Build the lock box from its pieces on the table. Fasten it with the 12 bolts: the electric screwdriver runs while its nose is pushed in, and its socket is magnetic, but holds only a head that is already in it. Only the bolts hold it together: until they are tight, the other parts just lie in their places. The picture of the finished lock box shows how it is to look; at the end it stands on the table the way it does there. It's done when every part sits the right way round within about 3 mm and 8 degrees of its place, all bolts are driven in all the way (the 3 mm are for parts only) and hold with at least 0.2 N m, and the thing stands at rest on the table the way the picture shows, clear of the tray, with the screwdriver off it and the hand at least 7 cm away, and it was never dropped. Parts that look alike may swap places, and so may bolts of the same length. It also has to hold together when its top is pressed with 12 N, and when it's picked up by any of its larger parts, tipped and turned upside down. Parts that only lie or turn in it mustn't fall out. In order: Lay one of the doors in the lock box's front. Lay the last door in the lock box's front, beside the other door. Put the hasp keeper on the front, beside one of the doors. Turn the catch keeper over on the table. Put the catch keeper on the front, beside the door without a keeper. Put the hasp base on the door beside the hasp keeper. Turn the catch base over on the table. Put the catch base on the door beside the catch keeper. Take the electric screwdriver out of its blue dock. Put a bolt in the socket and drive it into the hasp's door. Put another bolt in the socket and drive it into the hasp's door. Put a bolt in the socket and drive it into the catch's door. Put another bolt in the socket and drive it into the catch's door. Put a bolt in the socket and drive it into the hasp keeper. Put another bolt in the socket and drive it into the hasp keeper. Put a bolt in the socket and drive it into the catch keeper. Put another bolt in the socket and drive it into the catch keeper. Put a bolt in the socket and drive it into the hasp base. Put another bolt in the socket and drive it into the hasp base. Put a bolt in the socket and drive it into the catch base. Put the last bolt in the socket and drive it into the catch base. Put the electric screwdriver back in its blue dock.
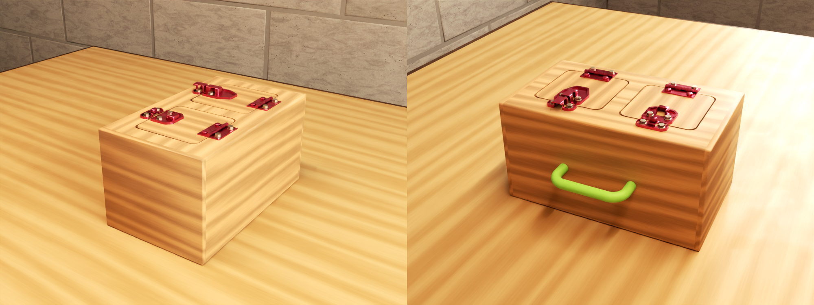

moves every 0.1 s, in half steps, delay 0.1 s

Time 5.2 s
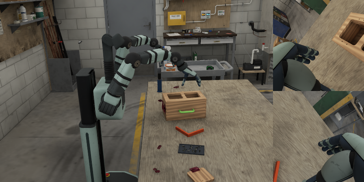C520 R576638652500600500600500493081t513490603i518589604m503589605r489590602e488588620 L549633751500600500400500507081t513510603i518411604m503411605r489410602e474579711

R497498499 L497498499
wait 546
B500499499
B500493490
B499482474
B498469457
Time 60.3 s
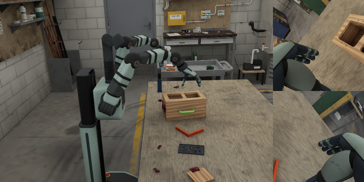C520 R575638646500600499599500490081t513490603i518589604m503589605r489590602e486588615 L552633745500600499401500510081t513510603i518411604m503411605r489410602e475579707

B497459444
B497453436
B496452435
B497457441
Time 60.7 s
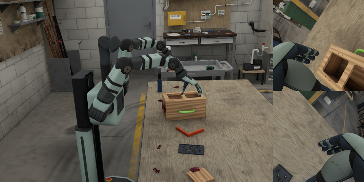C520 R566638600500600501596500472081t513490603i518589604m503589605r489590602e473588588 L560632702500600500404500528081t513510603i518411604m503411605r489410602e478579681

B497465451
B498476466
B499489484
B502492488
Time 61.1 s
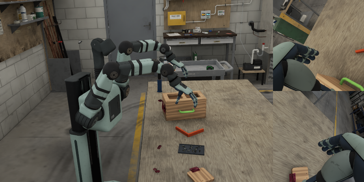C520 R556638576500600500593500462081t513490603i518589604m503589605r489590602e464588575 L561632678500600500407500538081t513510603i518411604m503411605r489410602e478579667

B505484477
B508471459
B510461444
B511455436
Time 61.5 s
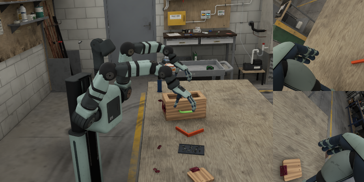C520 R548638553500600499588500452081t513490603i518589604m503589605r489590602e455588559 L565633654500600499412500548081t513510603i518411604m503411605r489410602e479579648

B512453435
B511457441
B508466452
B505478468
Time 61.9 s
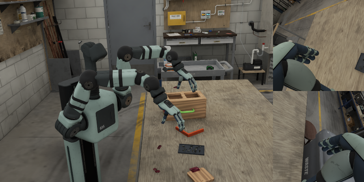C520 R530638517500600500579500439081t513490603i518589604m503589605r489590602e441588542 L562633614500600500421500561081t513510603i518411604m503411605r489410602e478579627

B502491485
hold
hold
R501500504
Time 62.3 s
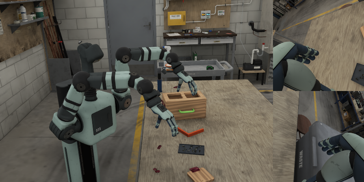C520 R525638510500600500577500436081t513490603i518589604m503589605r489590602e435588536 L561633606500600500423500564081t513510603i518411604m503411605r489410602e477579618

hold
hold
hold
hold
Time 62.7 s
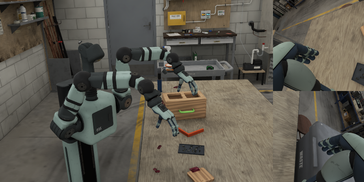C520 R525638510500600500577500436081t513490603i518589604m503589605r489590602e435588536 L561633606500600500423500564081t513510603i518411604m503411605r489410602e477579618

hold
hold
hold
hold
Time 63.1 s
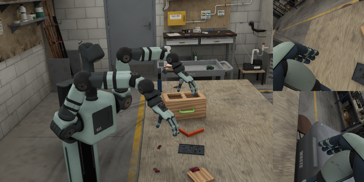C520 R525638510500600500577500436081t513490603i518589604m503589605r489590602e435588536 L561633606500600500423500564081t513510603i518411604m503411605r489410602e477579618

Li500499500
Lt500504499i500495498m500498499r500499500
Lt499511494i500489494m500491495r500495497
Lt500517490i500483490m500486492r500488493
Lt500516489i500484488m500485490r500485490
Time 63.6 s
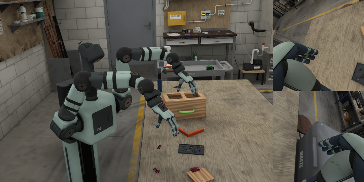C520 R525638510500600500577500436081t513490603i518589604m503589605r489590602e435588536 L561633606500600500423500564081t512514602i518407603m503408604r489408602e477579618

Lt500511491i500488491r500485489
Lt501506494i500493493m500492493
Lt500502497i500497496r500494495
hold
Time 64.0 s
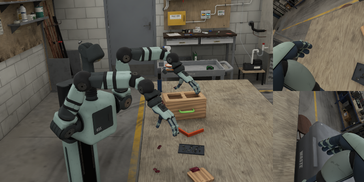C520 R525638510500600500577500436081t513490603i518589604m503589605r489590602e435588536 L561633606500600500423500564081t512530590i518391592m503393594r489391590e477579618

hold
hold
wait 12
L498500494t500497503i500503503m500503503r500504503
L503502484500496500500t500496504i500506505m500505504r500505504e511508475
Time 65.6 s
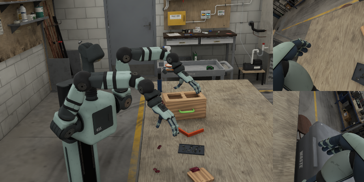C520 R525638510500600500577500436081t513490603i518589604m503589605r489590602e435588536 L561633606500600499423500564081t512530590i518391590m503390591r489389588e477579618

L510504467500492500500t500496504i500505504m500505504r500505504
L520506445500488500500i500505504m500505504r500505504
L526508428500484500500t500498502i500505504m500505504r500505504
L530510412500480500500m500504503r500504503
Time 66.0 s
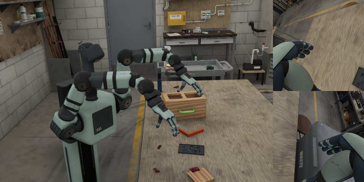C520 R525638510500600500577500436081t513490603i518589604m503589605r489590602e435588536 L566635595499600500418500557081t512526594i518397596m503397597r489396594e480582610

L530512401500476500500t500498502r500503502
L530514399499476498500t500497502
L530514401499476498500t500498501i500501500
L533512403499476498500t500497501i500503501m500502501
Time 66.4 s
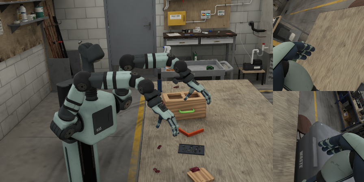C520 R525638510500600500577500436081t513490603i518589604m503589605r489590602e435588536 L572638574499600500409500542081t512523596i518400598m503399598r489399595e483587599

L535510404500476500500t500497501
L533510403500478500500t500501500i500499500m500499500
L532512401500478500500t500500501i500498499m500499499
L530512401499476498500t500501500
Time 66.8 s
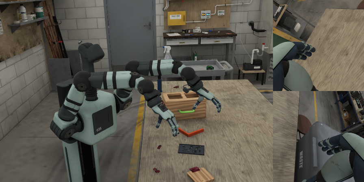C520 R525638510500600500577500436081t513490603i518589604m503589605r489590602e435588536 L579640555499600500404499528081t512522597i518401598m503400599r489399595e489593593

L530514406499476498500
L527520411499478498500
L518532428499478498500
L504548448500476500500
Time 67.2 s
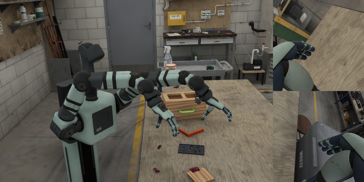C520 R525638510500600500577500436081t513490603i518589604m503589605r489590602e435588536 L586646534499600500400499509081t512522597i518400597m503399598r489399595e506610585

L487564468500476500500
L475582487499478498500
L471578501499480498500
L480544504
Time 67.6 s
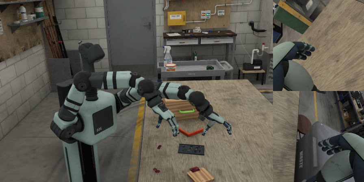C520 R525638510500600500577500436081t513490603i518589604m503589605r489590602e435588536 L582661530499600500400499492081t512522597i518400597m503399598r489399595e502615578

L492514503500496500500
hold
hold
hold
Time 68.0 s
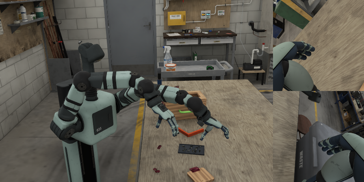C520 R525638510500600500577500436081t513490603i518589604m503589605r489590602e435588536 L582663530499600500401499490081t512522597i518400597m503399598r489399595e501615578

hold
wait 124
R492498496
R482498491
R482498491
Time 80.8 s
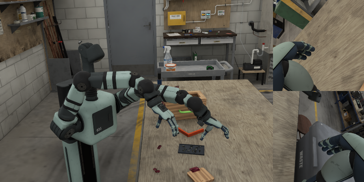C520 R525638510500600500577500436081t513490603i518589604m503589605r489590602e435588536 L582663530499600500401499490081t512522597i518400597m503399598r489399595e501615578

R488498496
Le503496503
hold
hold
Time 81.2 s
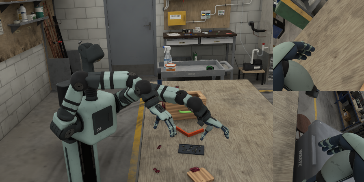C520 R522638508500600500577500436081t513490603i518589604m503589605r489590602e433586534 L582663529499600500401499490081t512522597i518400597m503399598r489399595e501614578

R499500503 Le514510504
Le518514504
L497500505500500500500e517518501
Le516524497
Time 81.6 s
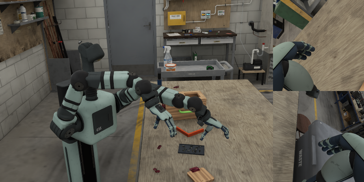C520 R522638508500600500577500436081t513490603i518589604m503589605r489590602e433586534 L582663529499600500400499490081t512522597i518400597m503399598r489399595e502615579

Le517528494
R496498499 Le516532490
R477500487 L500508500500498500500
R454500471 L505522496500496500500
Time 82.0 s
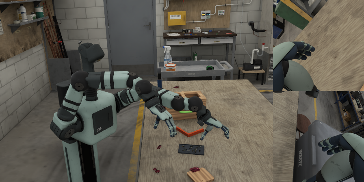C520 R522638508500600500577500436081t513490603i518589604m503589605r489590602e433587535 L582663530499600500400499490081t512522597i518400597m503399598r489399595e505619578

R434498455 L514540491500492500500
R425498445 L520556485500488500500
R430498448 L514572485500486500500
R441498456 L501582491499484498500
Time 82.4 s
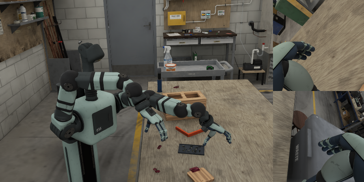C520 R510638500500600500577500436081t513490603i518589604m503589605r489590602e421584528 L585671527499600500401499485081t512522597i518400597m503399598r489399595e509631575

R455498473 L480578504499482498500
R467498484 L456572519499482498500
R483498493 L436566530500484500500
L427562535500484500500
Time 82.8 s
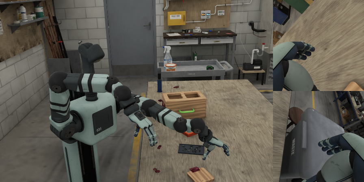C520 R500638492500600500577500436081t513490603i518589604m503589605r489590602e412583524 L582688527499600499404499472081t512522597i518400597m503399598r489399595e507638572

L437552532500488500500e503468509
R501498504 L453542522500492500500
L472530516501494502500
L485518511
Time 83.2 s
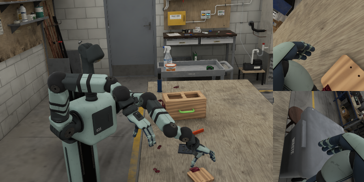C520 R500638492500600500577500436081t513490603i518589604m503589605r489590602e412584524 L569701533499600499407499463081t512522597i518400597m503399598r489399595e507629575

hold
L497502503
hold
hold
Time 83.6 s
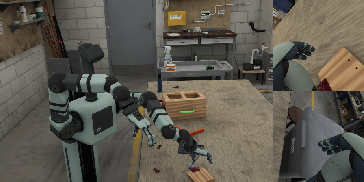C520 R500638492500600500577500436081t513490603i518589604m503589605r489590602e412584524 L568703533499600499407499463081t512522597i518400597m503399598r489399595e507629575

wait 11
Lt500498501m500500501r500501501
L499504504m500499500
L499512504t500495502i500502501m500501500r500501501
L499526504t500495502
L499536503499498498500
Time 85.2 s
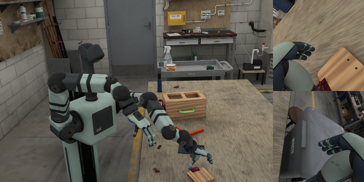C520 R500638492500600500577500436081t513490603i518589604m503589605r489590602e412584524 L568704534499600499407498463081t512520598i518400598m503399598r489400596e508630575

L499544503
L499546503
L499540504
L497530505
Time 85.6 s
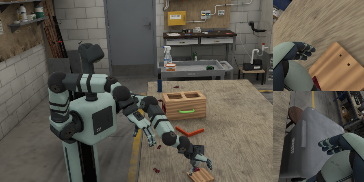C520 R500638492500600500577500436081t513490603i518589604m503589605r489590602e412584524 L568713534499600499408499462081t512516599i518402598m503400598r490400597e508636574

L497520505
L497514505
Lr500504502
L499502503
